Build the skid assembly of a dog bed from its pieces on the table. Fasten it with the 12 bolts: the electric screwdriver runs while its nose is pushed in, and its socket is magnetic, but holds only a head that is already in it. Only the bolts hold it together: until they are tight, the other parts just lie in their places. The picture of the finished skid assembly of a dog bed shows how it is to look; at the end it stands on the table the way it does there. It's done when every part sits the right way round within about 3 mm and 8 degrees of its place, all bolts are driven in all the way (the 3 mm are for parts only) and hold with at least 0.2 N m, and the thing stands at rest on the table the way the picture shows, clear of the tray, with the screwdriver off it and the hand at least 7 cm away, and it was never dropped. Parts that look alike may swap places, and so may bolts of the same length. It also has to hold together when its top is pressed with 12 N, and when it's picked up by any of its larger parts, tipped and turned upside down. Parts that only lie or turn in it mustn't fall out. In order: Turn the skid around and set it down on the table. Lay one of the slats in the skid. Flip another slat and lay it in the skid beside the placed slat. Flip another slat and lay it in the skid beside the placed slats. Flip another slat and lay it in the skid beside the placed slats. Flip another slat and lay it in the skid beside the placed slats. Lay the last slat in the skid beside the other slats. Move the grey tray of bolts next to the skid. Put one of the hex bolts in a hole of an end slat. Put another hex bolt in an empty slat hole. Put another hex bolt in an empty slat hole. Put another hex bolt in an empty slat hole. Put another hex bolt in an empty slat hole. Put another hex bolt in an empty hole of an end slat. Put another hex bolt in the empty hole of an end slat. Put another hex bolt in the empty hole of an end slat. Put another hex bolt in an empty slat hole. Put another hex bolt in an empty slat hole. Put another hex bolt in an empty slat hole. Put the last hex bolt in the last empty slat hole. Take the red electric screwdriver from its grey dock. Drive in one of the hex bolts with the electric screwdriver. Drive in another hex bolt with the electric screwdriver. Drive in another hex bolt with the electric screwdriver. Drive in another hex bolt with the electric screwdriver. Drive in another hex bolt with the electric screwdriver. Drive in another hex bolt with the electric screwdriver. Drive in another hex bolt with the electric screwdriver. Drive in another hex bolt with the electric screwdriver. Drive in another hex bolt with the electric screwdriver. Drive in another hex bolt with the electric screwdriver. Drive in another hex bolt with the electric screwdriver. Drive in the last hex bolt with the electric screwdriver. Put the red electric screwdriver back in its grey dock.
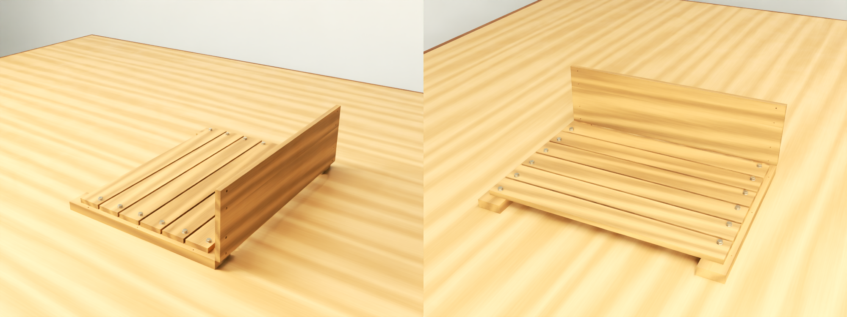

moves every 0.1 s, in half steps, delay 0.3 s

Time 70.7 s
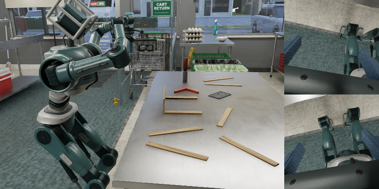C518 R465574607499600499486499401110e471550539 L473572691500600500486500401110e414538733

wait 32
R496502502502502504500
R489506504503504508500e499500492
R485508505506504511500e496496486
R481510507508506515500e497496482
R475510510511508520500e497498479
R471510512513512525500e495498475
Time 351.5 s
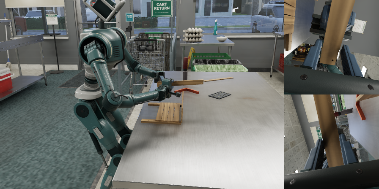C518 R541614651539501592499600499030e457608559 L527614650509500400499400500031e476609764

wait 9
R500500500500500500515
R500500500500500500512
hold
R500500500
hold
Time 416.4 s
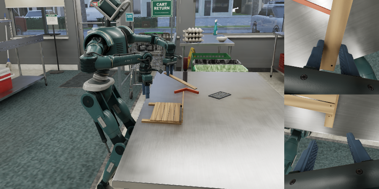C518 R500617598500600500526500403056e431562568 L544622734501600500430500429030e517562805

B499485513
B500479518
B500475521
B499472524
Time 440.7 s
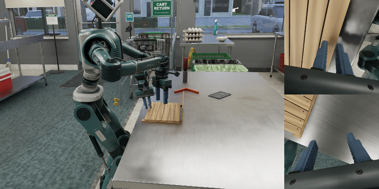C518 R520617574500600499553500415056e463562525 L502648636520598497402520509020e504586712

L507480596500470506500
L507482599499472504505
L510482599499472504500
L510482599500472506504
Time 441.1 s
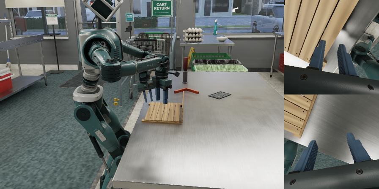C518 R520617574500600499553500415056e463562525 L504640651516599502402516485024e504584727

L509482597499472507500
L507482596498472506504
L509482597499470504500
L512482597499470504504e448468582
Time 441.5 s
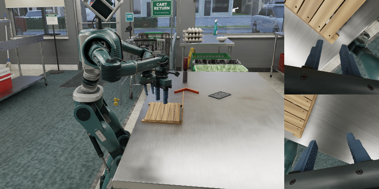C518 R520617574500600499553500415056e463562525 L506636673512599504407512464033e497581748

L513480595499472504500
L512480597499472504504
L509480597497472503500
L507480596497472503504
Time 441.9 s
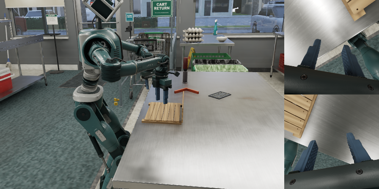C518 R520616574500600499553500415056e463562525 L508632694507600504418508444041e485574767

L507478596497472503500
L508478594497472503504
L511478594497472503500
L511482591497474503500
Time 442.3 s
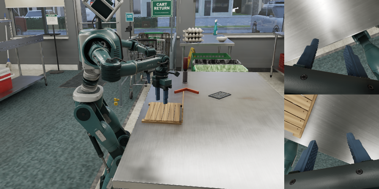C518 R520617574500600499553500415056e463562525 L510627715504600503431505427049e469567780

L507486580497476503500
L506490561497482503500
L504494532
L501498508500498500505
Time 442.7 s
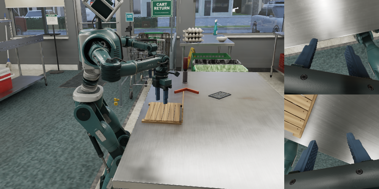C518 R520617574500600499553500415056e463562525 L513623736501600501448501415053e456562786

hold
hold
hold
hold
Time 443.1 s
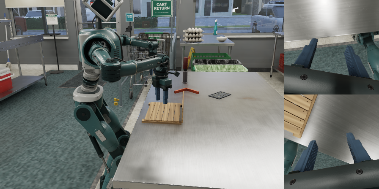C518 R520617574500600499553500415056e463562525 L513622742500600499453500412058e454561787

hold
hold
L500500500500500500503
hold
L500500500500500500497
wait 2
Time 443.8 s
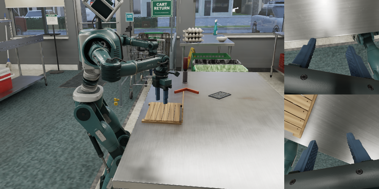C518 R520617574500600499553500415056e463562525 L513622742500600500453500412061e454561787

hold
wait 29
B501501504
B502505515
B504510530
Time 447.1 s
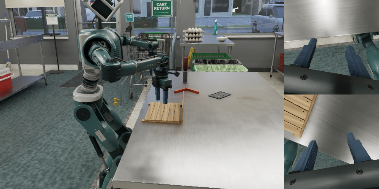C518 R520617574500600499553500415056e463562525 L513622742500600500453500412056e454561787

B506515544
B508519556
B509522564
B510523568
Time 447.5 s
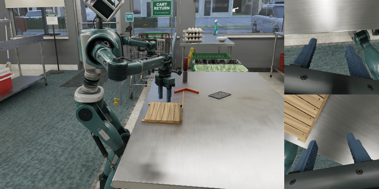C518 R528617587500600499560500420056e475562533 L507622753500600500461500408056e444561793

B510523568
B509521564
B507518556
B506515545
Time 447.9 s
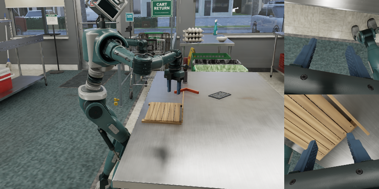C518 R543617620500600499575500434056e502562557 L489622778500600500480500402056e419561805

B504510531
B502505516
B502502508
B505504515
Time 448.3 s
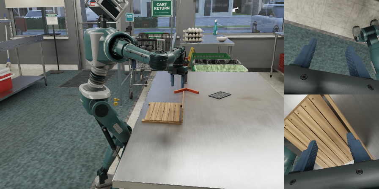C518 R549616645500600499583499445056e518562576 L473622793500600500495500400056e400561810

B509507531
B512511546
B515514557
B517517565
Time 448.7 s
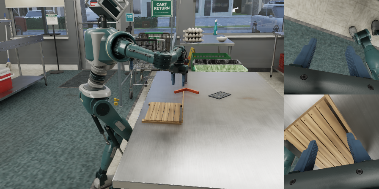C518 R552617653500600500586500450056e524562583 L468621798500600500500500400056e394561811

B518518568
B518517568
B517516564
B514514556
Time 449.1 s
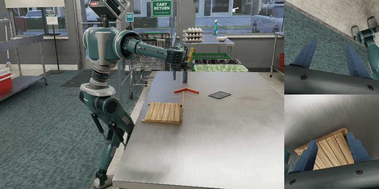C518 R557617688500600499594500467056e544562613 L446622813500600500519500402056e372561811

B511511545
B508507531
B504504516
L501500498
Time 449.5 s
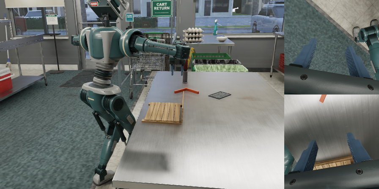C518 R556617719500600499599500484056e556562643 L425622823501600500536500407056e352561808

hold
hold
hold
hold
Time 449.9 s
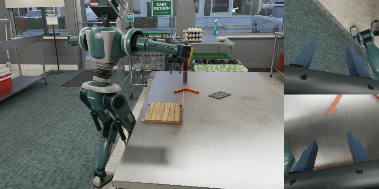C518 R555616723500600499599499487056e557562648 L421622824500600500539500408056e349561807

hold
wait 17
R510502498503504500504
R532508491506510500500
R554516483510516498509
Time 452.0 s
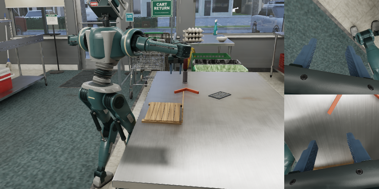C518 R555617723500600499599500487056e557562648 L421622824500600500539500408056e349561807

R573524476513522498500
R583528471514524496508
R588530468515526495500
R590530466517528493508
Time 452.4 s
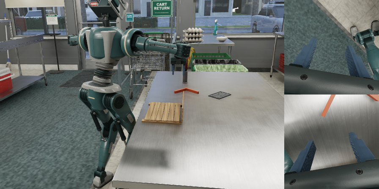C518 R564619721501600505598500478068e555560642 L421622824500600500539500408056e349561807

R591528468515528492500
R593528469515526492508
R590528472515526492500
R589528474513528490508
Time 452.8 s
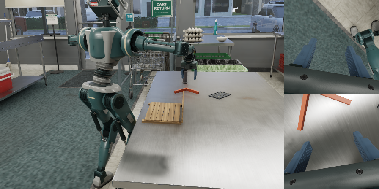C518 R583626714507599515591500458084e552557636 L421622824500600500539500408056e349561807

R590530475512528489500
R590532472512528489508
R587530472513526488500
R572530478510524488500
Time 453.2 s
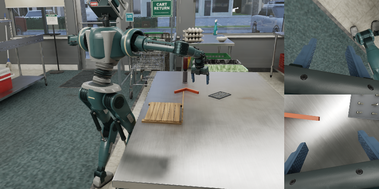C518 R604632707518596523580500440100e552558636 L421622824500600500539500408056e349561807

R550528485509524489500
R528524492508518491500
R511512496504508495500
R500502500
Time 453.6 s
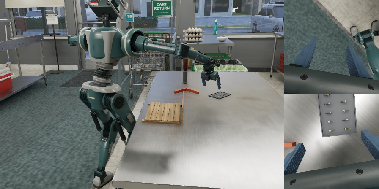C518 R621639701530592526567499426108e553562639 L421622824500600500539500408056e349561807

hold
hold
hold
hold
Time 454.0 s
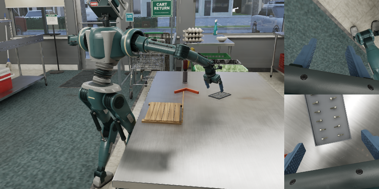C518 R623641701534590527562500422108e553563639 L421622824500600500539500408056e349561807

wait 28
R506504505
R518514516
R533524529
R544530538e519538564
R547532540
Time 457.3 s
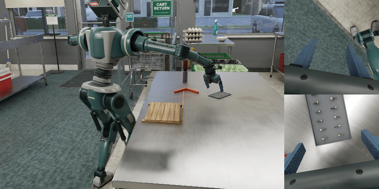C518 R624642701534590527562500422108e554565641 L421622824500600500539500408056e349561807

R544536538
R532538527
R517532514
R506524502
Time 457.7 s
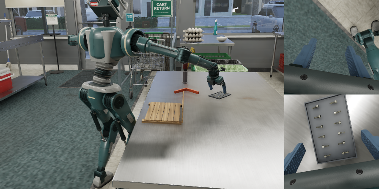C518 R634648710534590527563500422108e557574657 L421622824500600500539500408056e349560807

R500518500
R500510500
R500504500
hold
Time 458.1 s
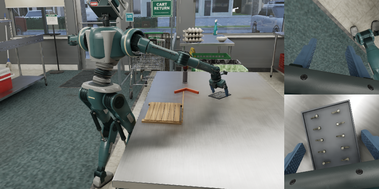C518 R637655712534590527562500422108e557578663 L421622824500600500539500408056e349560807

hold
hold
R500504500500500500460
R500504500500500500460
R500504500500500500460
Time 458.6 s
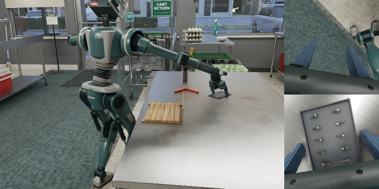C518 R637655712535590527562499422108e557578663 L421622824500600500539500408056e349560807

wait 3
R500504500500500500460
R500504500500500500490
R500504500500500500490
R500504500500500500490
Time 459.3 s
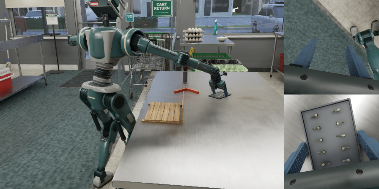C518 R637655712535590527562499422096e557578663 L421622824500600500539500408056e349560807

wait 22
R500494500
R500484500
R500470500
R498454499
R487448502
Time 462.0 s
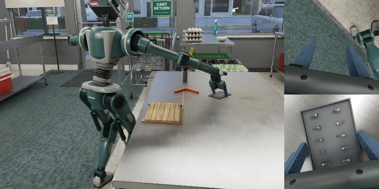C518 R637655712535590527562499422096e557578662 L422622824500600500539500408056e349561807

R474454506500498500500
R456468512500494500500
R442480516501494498500
R433488519501494498500
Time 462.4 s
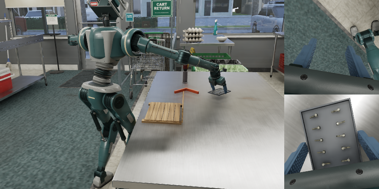C518 R634647713534590526563499422096e557573656 L422622824500600500539500408056e349560807

R432490521502492501500
R433490519502492501500
R436490519500494500500
R435490520500494500500
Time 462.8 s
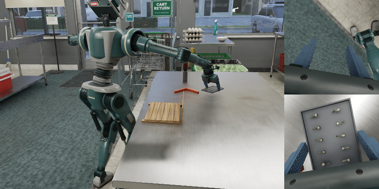C518 R620645717533590528567499426096e556568648 L422622824500600500539500408056e349560807

R434488522500492500500
R432488521500492500500
R433490519500494500500
R432492521503494500500
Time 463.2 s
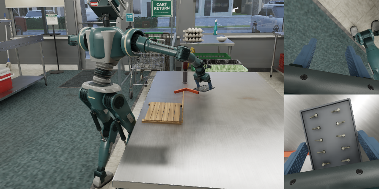C518 R606644721531590530571499429096e554566644 L422622824500600500539500408056e349560807

R431492519503492500500
R432488518500492500500
R432486518500494500500
R431488519500494500500e503496503
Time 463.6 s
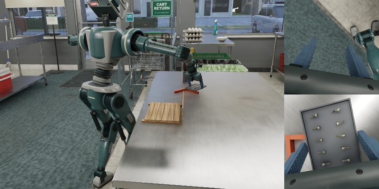C518 R591643726530590532574499433096e554565641 L422622824500600500539500408056e349560807

R431490519500492500500
R433488519500492500500
R432490518502494501500
R431492519502494501500
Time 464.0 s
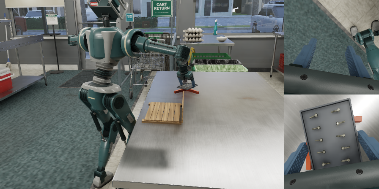C518 R576641730528590533577499437096e554565642 L422622824500600500539500408056e349561807

R429492518500492500500
R429490518500492500500
R431490519500494500500
R435490520500494500500
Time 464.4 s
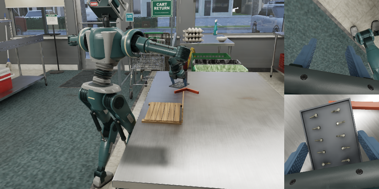C518 R560640734526590534580499441096e555567644 L422622824500600500539500408056e349561807

R436490519500492500500
R444490516
R454492513503496500500
R472494508503496500500
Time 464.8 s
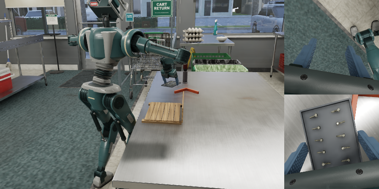C518 R546639739525590535583499445096e556572649 L422622824500600500539500408056e349561807

R489494501
hold
hold
hold
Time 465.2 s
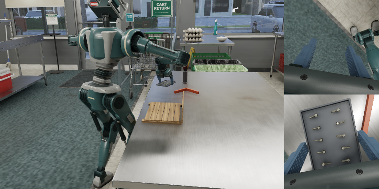C518 R539639740524590537585499447096e556575652 L422622824500600500539500408056e349561807

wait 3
R498492499 L500496500
R498480499e499480502 L500484500e500480500
R500462500e500462503 L498468499e500462500
R500450500e499452502 L498456499e500452500
R498444499e500446500 L498450499e500448500
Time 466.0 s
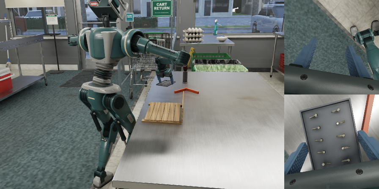C518 R539637740524590536585499447096e556573652 L422620824500600500539500408056e349560807

R500438500e499440502 L500446500e500444500
R498442499e497444500 L500448500e501446498
R498452499e496454499 L498456499e501456498
R498466499e496468499 L498472499
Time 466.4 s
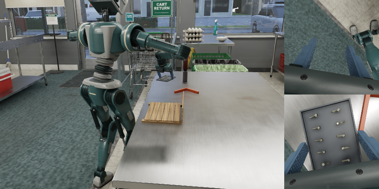C518 R539626741524590537585499447096e556562652 L422609824500600500539500408056e349548807

hold
L499498502
hold
hold
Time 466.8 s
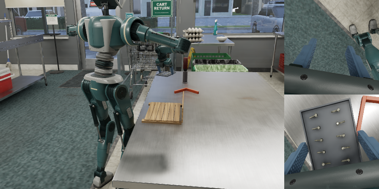C518 R539619740524590537585499447096e556555652 L422603824500600500539500408056e349540807

hold
hold
B499499498
B495496488
B489491472
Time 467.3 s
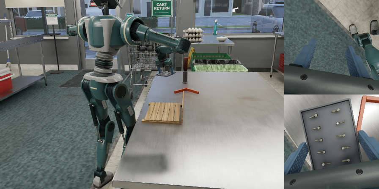C518 R539619740524590537585500447096e556555652 L421603824500600500539500408056e349541807

L501498496 B483486456
B477482444
B474481437
B474481436
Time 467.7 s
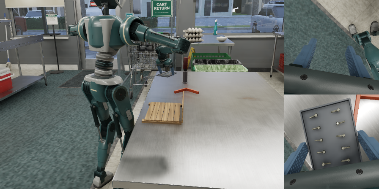C518 R542619730526590535581499442096e552555637 L429603821500600500533500406056e357541808

B476482441
B480484450
B486489463
B493494480
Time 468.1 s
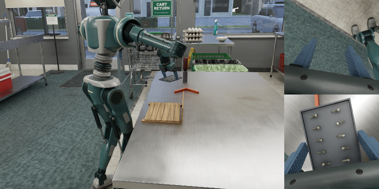C518 R545619694532590530569500427096e537555601 L451602805500600500515500401056e379541806

B497497491
B496494485
B492487468
B488480452
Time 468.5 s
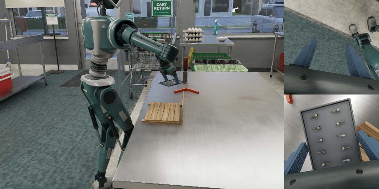C518 R544619676535590527561500421096e529555588 L462602795500600500505500400056e388541804

B484475441
B482473435
B483474436
B484476441
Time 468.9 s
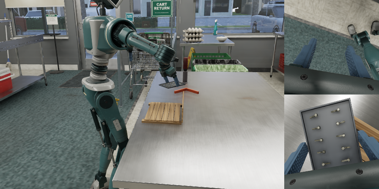C518 R544619656537590522552499415096e517555566 L475603783500600500494500400056e405541799

B487480451
B491486465
B496493482
B499496491
